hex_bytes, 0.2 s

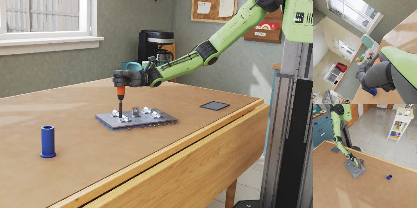R -126 264 1362, -12 -4 -99, -99 2 12, 0, tips 35 64 102, 20 38 68, 5 37 67, -10 34 61. Base. Camera 466, 1 25 97, 100 -5 0

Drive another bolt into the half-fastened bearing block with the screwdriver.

882811815800800800FFF800800800800800800800800800800800800800800800
